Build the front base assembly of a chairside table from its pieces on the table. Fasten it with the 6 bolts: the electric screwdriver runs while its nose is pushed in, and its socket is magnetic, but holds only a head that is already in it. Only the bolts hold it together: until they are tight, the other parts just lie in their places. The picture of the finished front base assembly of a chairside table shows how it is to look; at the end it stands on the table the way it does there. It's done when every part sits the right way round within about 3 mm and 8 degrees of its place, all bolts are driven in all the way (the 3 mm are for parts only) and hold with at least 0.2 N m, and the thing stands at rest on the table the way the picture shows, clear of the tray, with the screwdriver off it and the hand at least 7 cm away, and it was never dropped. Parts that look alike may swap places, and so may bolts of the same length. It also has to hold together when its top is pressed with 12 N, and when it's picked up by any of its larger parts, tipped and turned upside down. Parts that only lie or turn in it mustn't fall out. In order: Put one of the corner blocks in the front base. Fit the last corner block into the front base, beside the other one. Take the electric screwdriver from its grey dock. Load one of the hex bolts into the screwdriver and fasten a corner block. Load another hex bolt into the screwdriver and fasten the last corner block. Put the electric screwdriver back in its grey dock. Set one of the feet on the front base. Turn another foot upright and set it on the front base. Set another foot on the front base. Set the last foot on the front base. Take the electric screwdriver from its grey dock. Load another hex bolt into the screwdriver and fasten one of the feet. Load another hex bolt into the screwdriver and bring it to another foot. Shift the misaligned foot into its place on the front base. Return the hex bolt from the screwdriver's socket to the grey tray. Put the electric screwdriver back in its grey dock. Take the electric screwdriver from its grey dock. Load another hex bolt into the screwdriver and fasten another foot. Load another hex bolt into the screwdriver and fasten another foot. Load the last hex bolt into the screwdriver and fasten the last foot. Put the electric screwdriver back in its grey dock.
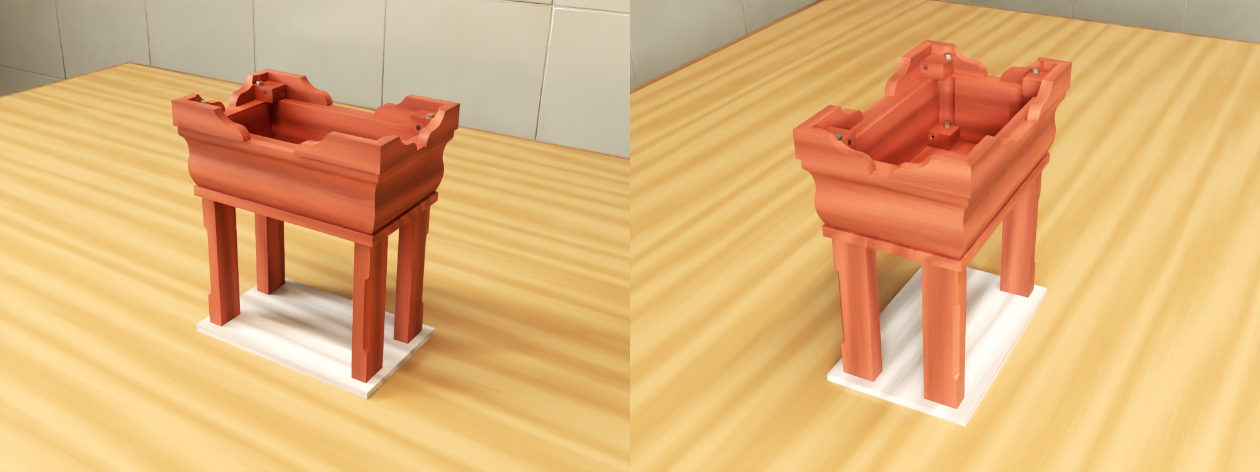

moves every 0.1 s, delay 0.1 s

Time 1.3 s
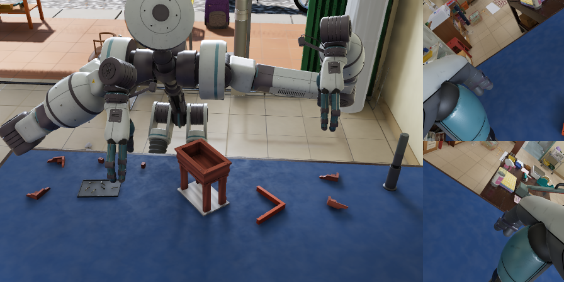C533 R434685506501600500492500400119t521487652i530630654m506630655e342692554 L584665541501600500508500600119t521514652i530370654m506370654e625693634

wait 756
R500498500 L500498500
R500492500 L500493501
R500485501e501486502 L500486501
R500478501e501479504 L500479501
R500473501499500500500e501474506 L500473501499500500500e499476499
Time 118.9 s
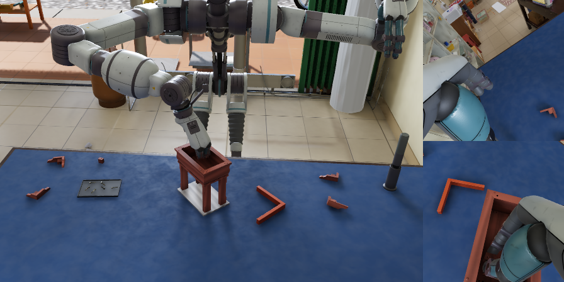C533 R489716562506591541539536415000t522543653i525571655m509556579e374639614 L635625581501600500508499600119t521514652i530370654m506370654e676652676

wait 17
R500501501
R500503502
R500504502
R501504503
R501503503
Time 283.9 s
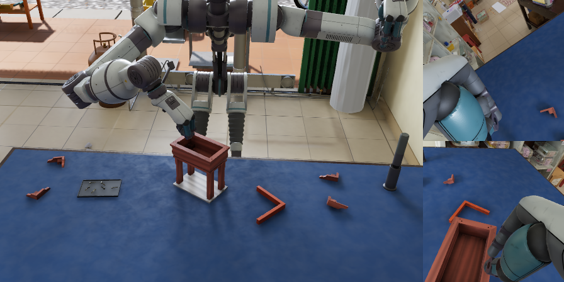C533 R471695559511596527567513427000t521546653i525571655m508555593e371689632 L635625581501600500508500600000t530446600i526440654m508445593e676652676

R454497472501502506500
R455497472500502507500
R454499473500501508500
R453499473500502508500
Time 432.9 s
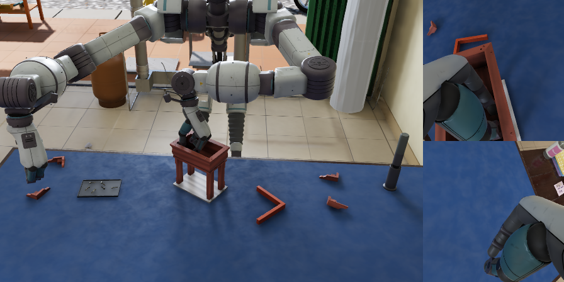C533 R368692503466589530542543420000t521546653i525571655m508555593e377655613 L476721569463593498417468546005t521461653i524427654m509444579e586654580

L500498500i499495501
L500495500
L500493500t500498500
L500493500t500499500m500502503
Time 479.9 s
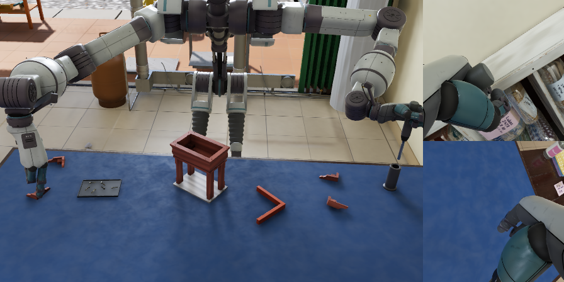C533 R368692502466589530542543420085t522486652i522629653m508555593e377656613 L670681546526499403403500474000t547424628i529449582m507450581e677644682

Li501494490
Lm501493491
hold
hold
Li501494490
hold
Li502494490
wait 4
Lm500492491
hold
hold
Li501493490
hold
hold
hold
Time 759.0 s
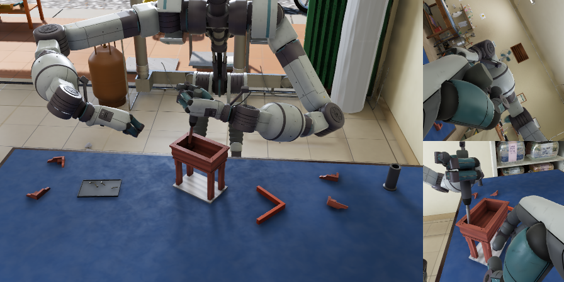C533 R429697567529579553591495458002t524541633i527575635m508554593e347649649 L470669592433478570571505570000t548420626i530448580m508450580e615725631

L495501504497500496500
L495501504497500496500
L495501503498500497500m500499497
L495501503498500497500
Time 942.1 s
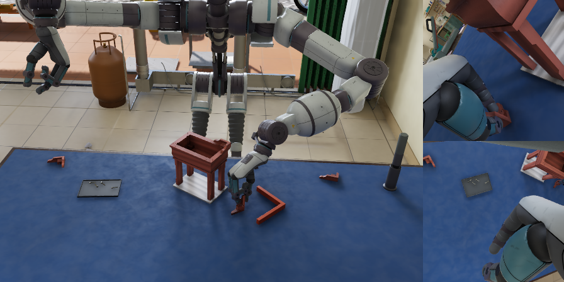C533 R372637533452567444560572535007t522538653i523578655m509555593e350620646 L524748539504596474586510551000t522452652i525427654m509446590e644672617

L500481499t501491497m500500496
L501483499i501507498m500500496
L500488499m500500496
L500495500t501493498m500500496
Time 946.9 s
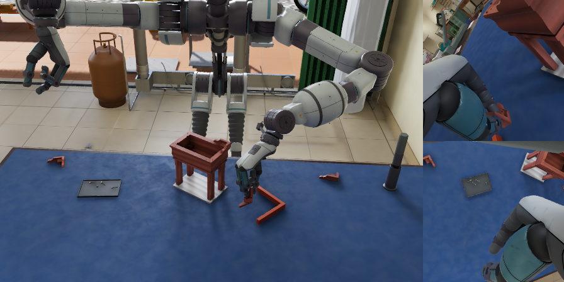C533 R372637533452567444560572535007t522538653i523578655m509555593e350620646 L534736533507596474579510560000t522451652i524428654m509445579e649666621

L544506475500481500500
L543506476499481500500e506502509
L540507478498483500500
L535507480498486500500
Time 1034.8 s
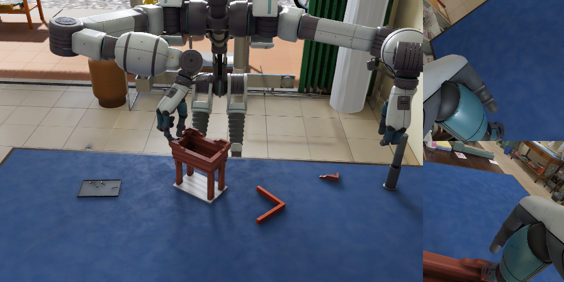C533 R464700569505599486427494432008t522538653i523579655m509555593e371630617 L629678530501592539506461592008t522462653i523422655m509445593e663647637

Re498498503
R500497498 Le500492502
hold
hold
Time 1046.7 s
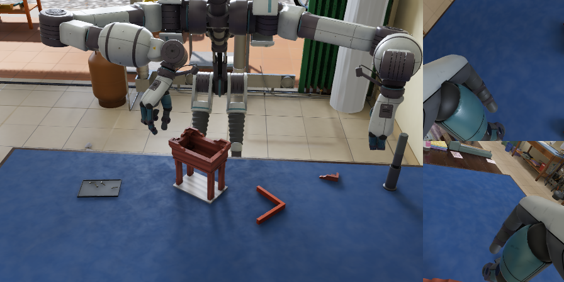C533 R447694565508599491427500431008t522538653i523579655m509555593e358630633 L624691538527586544533449579010t522463653i523421655m509445593e662648635

R444486480503499494500e467498550 L485517514509531495500
R444495484505499494500 L488525518511531495500
R445490483505499494500 L489518516511531496500
R445495484505499494500 L487520516511531497500
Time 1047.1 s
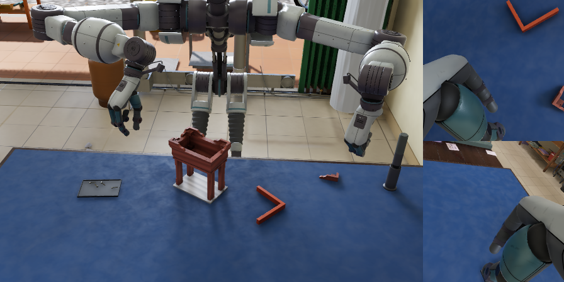C533 R425689558516599497429510431008t522538653i523579655m509555593e346630651 L619698544551577538559437550010t522463653i523421655m509445593e659650632

R444495482505498493500e484504532 L488518514511530499500
R444496481505498493500 L489518514512530499500
R444494480505499493500 L491517515512530500500e495505492
R444491480505499494500 L491515515512530501500
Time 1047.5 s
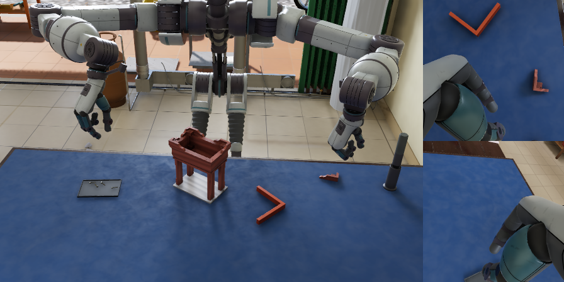C533 R403686551526596505432522430008t522538653i523579655m509555593e341632662 L615705549566571523571430511010t522463653i523421655m509445593e657653629

R443492481505499494500 L491516515512530502500
R443493481505499494500e498500505 L491518515513530503500
R444493481505499494500 L492517514513530504500
R446493481504499495500 L492516514514529505500
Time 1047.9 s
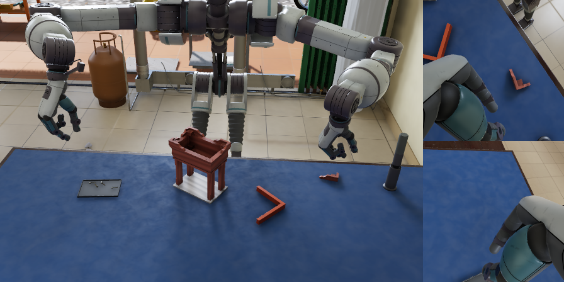C533 R379683544534593513436534431008t522538653i523579655m509555593e340632664 L612711555570571506569435468010t522463653i523421655m509445593e656655628

R447494483504499495500 L492517514514529506500
R448493484503499496500e504496490 L492516514514528507500
R453494486503499497500 L492517514514528508500e499498497
R461495489502499498500e505496489 L493517514514528509500e499494496
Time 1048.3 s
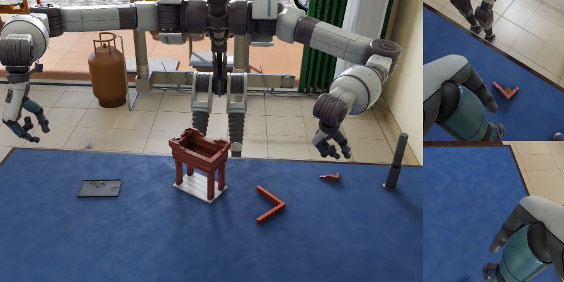C533 R359680537540590519440542432008t522538653i523579655m509555593e342631660 L608718560562578493553451431010t522463653i523421655m509445593e655656626

R469498492502500499500 L494518514514528509500
R475493492500500499500 L494515514514527510500e499493497
R484498495 L494519516515526511500e499493497
L493518516515526512500e498490496
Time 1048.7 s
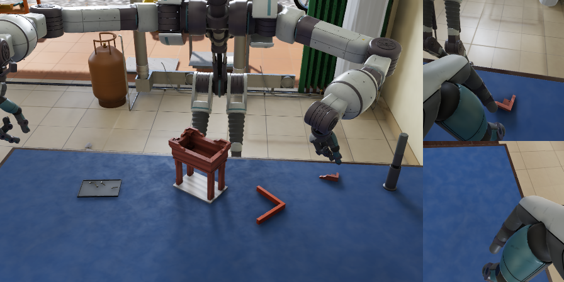C533 R348679535542588521441544432008t522538653i523579655m509555593e344631656 L606726566547588488526474407010t522463653i523421655m509445593e655654625

L492521517516526513500
L492523517515525514500e498501497
L494527517515523514500e498500496
L495526514513520513500
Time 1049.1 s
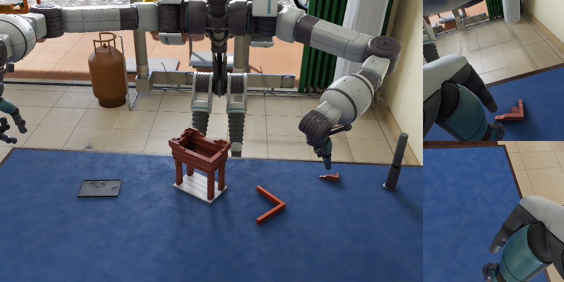C533 R348679535542588520441544432008t522538653i523579655m509555593e344631656 L602736573526596495494497400010t522463653i523421655m509445593e654654624

L500524511510514510500
L506521508505507505500e501505502
R500500500 L507514504
L504506501500501500500
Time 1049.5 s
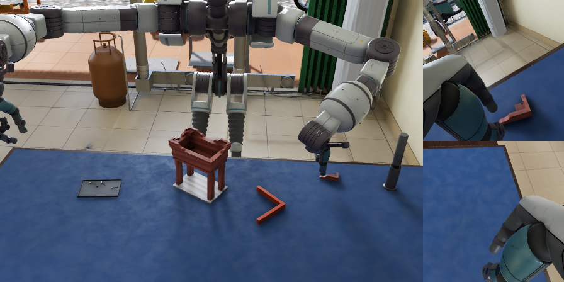C533 R348679535542588520441544432008t522538653i523579655m509555593e343631656 L603745577517599502480505402010t522463653i523421655m509445593e654655624

hold
hold
hold
hold
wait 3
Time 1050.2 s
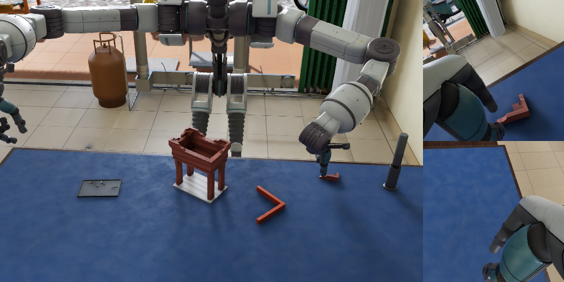C533 R348679535542588520441544432008t522538653i523579655m509555593e344631656 L603745577517599502480505402010t522463653i523421655m509445593e654656624

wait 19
L504504502500500501500
L510508503500499502500
L514512504501499502500
L514514503
L509515502500500501500
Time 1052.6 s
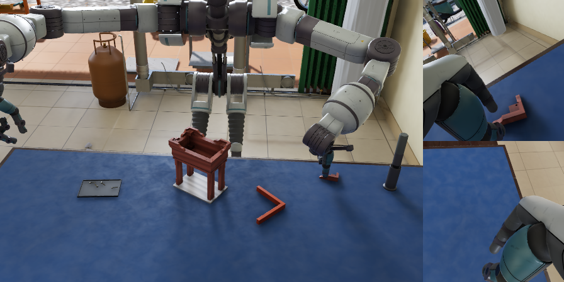C533 R348679535542588520441544432008t522538653i523579655m509555593e344631656 L607748578515599503481506402010t522463653i523421655m509445593e656657627

L504514501
L501510500
L500506500
hold
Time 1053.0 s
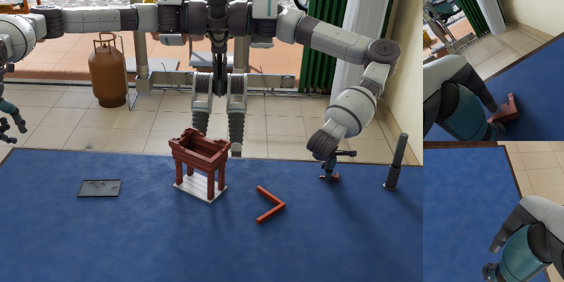C533 R348679534542588520441544432008t522538653i523579655m509555593e343631656 L608754578514599503481505402010t522463653i523421655m509445593e656658627

hold
L501500500t500499500i500502500
Lt500496500i501506500
Lt500495500i501506500
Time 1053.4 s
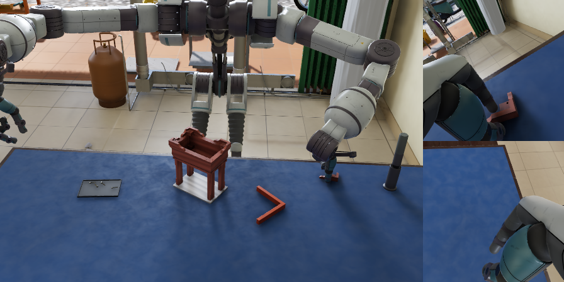C533 R348679535542588520441544432008t522538653i523579655m509555593e344631656 L609754578514599502481505402007t522462653i524423655m509445593e656658627

Lt500495500i501506500
Lt500496500i501506500
Lt500496500i501506500
Lt500496500i501506500
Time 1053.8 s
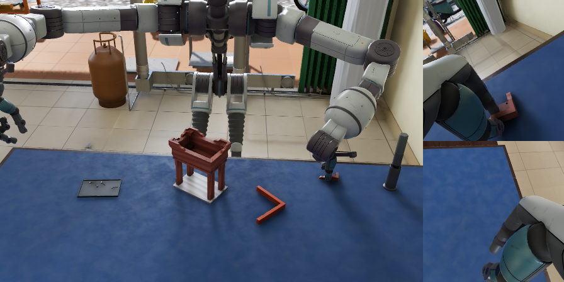C533 R348679535542588520441544432008t522538653i523579655m509555593e344631656 L609754578514599502481505402000t522457653i525430656m509445593e656658627

Lt500499500i500503499
Lt500495498i501507497m500500499
Lt500491497i501511496m500501496
Lt501486496i501510496
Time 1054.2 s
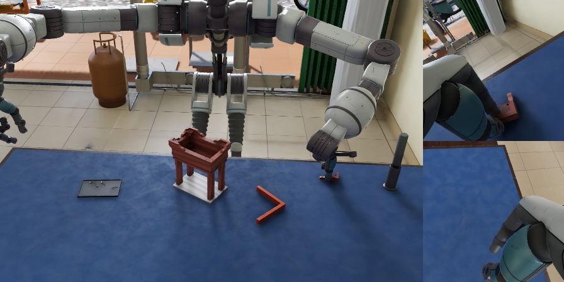C533 R348679535542588520441544432008t522538653i523579655m509555593e344631656 L609754578514599502481505402000t521458654i525435655m509445591e656658627

Li501507496m500500496
Lt502486496m500500496
L499494500t502486496i502509496m500500496
L499486500t502489497m500500496
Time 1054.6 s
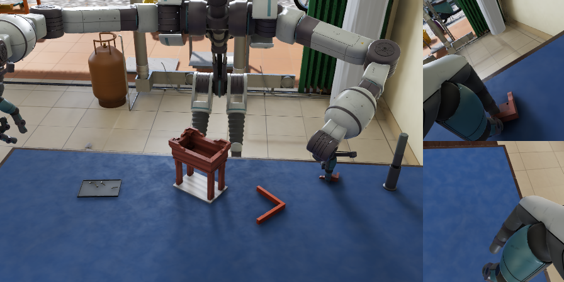C533 R348679534542588520441544432008t522538653i523579655m509555593e344631656 L608753578514599502481505402000t521455653i525432655m509446586e656658627

L500481500t502490497i502512496m500500496
L501483500m500500496e502491502
L501489500m500500496
Lm500499497
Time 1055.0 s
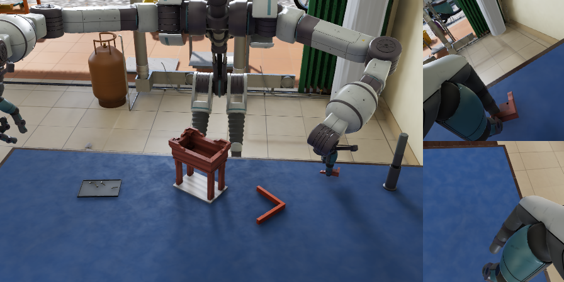C533 R348678535542588520441543432008t522538653i523579655m509555593e344631656 L608746578514599502481505402000t521455653i525432655m509446581e657655629

L500500501
Lm500499499
hold
hold
hold
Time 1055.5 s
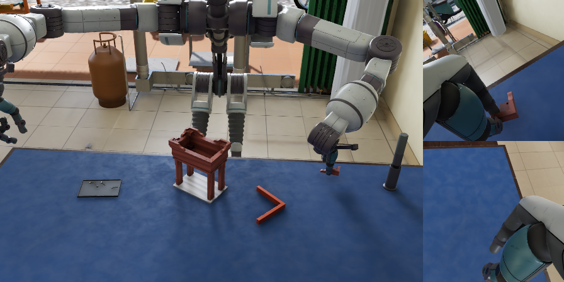C533 R348679534542588520441544432008t522538653i523579655m509555593e344631656 L608746578514599502481505402000t521455653i525432655m509444579e657655629

hold
hold
Lt503490497
hold
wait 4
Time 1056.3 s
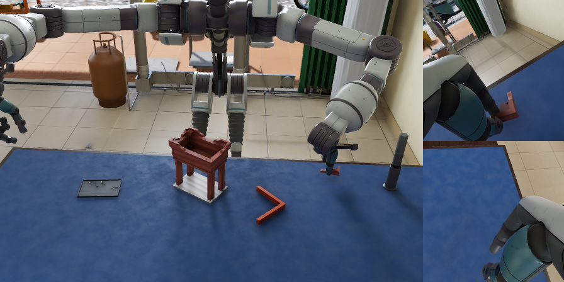C533 R348679534542588520441544432008t522538653i523579655m509555593e344631656 L608747578514599502481505402000t521455653i525432655m509444579e657655629

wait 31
L499494500
L498482500499500501500
L494468499497500502500t503490497
L487458498494501503500
L480452496491502505500e507482509
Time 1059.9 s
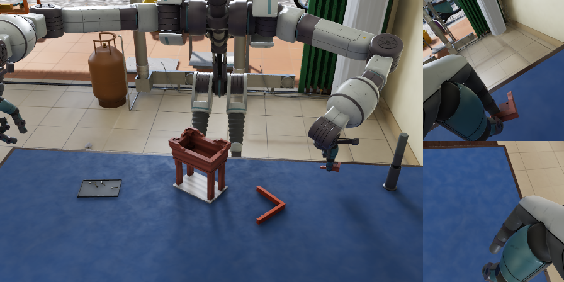C533 R348679534542588520441544432008t522538653i523579655m509555593e344631656 L607738578512599499481502402000t522455653i525432655m509444579e659652631

L478450495488502506500
L477449495487502507500
L476451496487503507500
L472452495487503507500
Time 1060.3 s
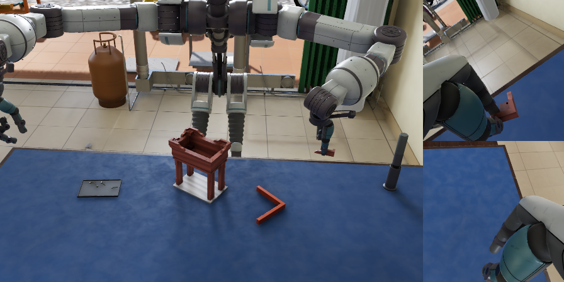C533 R347679535542588520441544432008t522538653i523579655m509555593e344631656 L597717575504598482478483404000t522455653i525432655m509444579e662645636

L466457494487503506500e500485499
L460465493488503506500
L454475491489503505500
L449486489491504504500
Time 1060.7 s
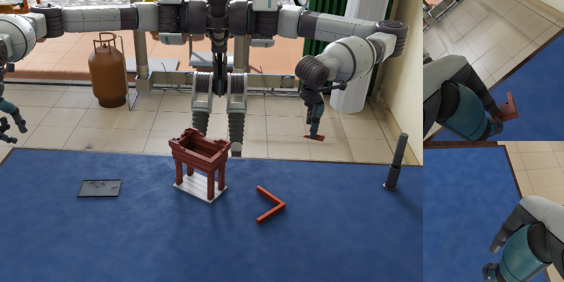C533 R348679535542588520441544432008t522538653i523579655m509555593e344631656 L582701572495593465476464410000t522455653i525432655m509444579e660640633

L446494488493504503500e477496465
L445499486495504502500
L446500485498503500500
L446498484501503498500e459496453
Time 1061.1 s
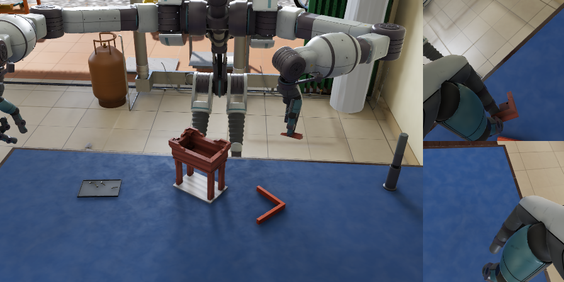C533 R348679535542588520441544432008t522538653i523579655m509555593e344632656 L560698567490590457472456415000t522455653i525432655m509444579e649640617

L446499484504503497500
L445499483506504496500
L444499484508504495500e441495454
L442499485509504494500e435479457
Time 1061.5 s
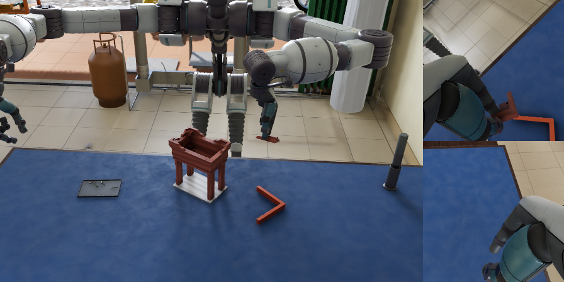C533 R348679535542589520441544432008t522538653i523579655m509555593e344631656 L538698561493593463466463413000t522455653i525432655m509444579e627638597

L442498485510503494500e430465462
L443499485511503494500e426464467
L444498484512503494500e424469473
Re500501499 L446500485511503494500e423474478
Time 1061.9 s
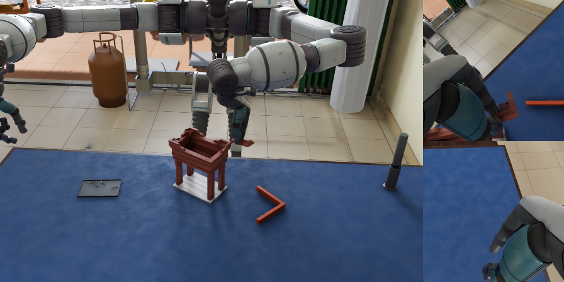C533 R347679534542589520441544432008t522538653i523579655m509555593e344630656 L515697555500598478460480411000t522455653i525432655m509444579e596625583

L448499484510502495500e426482483
R500502501501500500500e500504499 L454504486508502496500e433489489
L461507487505501497500e444495493
L473513491503501498500
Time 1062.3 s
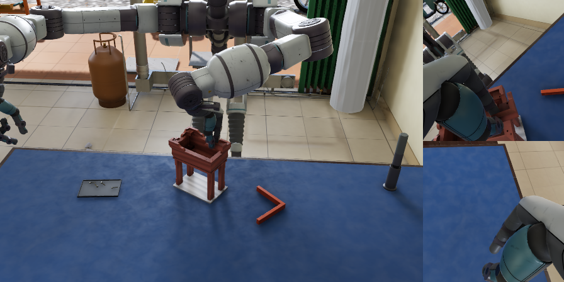C533 R347679534542588521441544432008t522538653i523579655m509555593e344630656 L495698550508599492456496410000t522455653i525432655m509444579e568619578

L488524497
L498519498e496509498
Re500499500 L501510500
L501503501
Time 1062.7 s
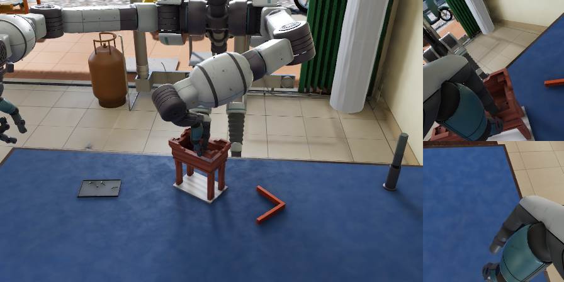C533 R348679534542588521441544432008t522538653i523579655m509555593e344632656 L490705548509599495456499410000t522455653i525432655m509444579e563624577

hold
hold
hold
hold
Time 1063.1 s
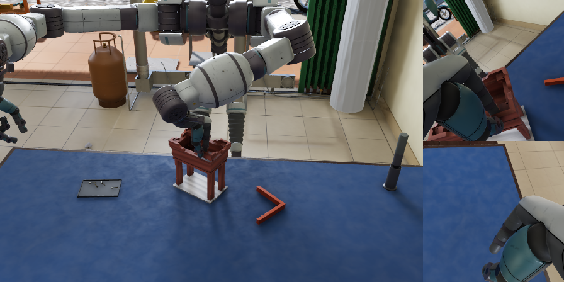C533 R347679535542588521441544432008t522538653i523579655m509555593e344631656 L490705549509599494456499410000t522455653i525432655m509444579e563622577

hold
hold
hold
hold
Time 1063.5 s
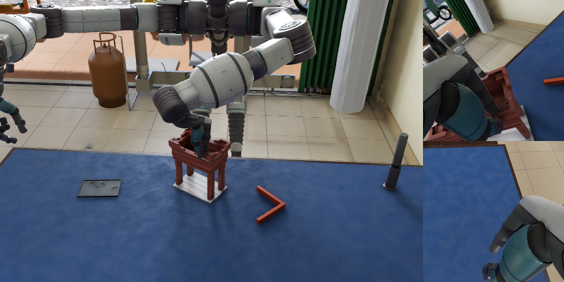C533 R348679535542588521441544432008t522538653i523579655m509555593e344631656 L490705548509599494456499410000t522455653i525432655m509444579e563622577

hold
hold
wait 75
L500501500500501500500
L500503501500502499500
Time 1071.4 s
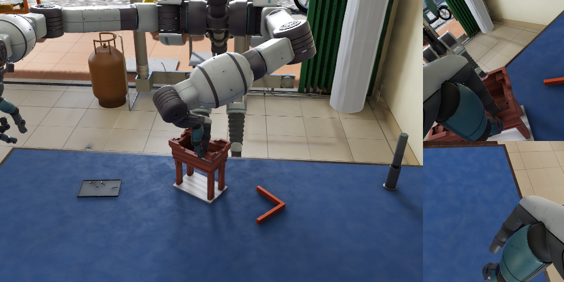C533 R348679535542588521441544432008t522538653i523579655m509555593e344631656 L490705548509599494455499411000t522455653i525432655m509444579e563622577

L500504501501503498500
L500505501501503498500
L500504501
L500503501
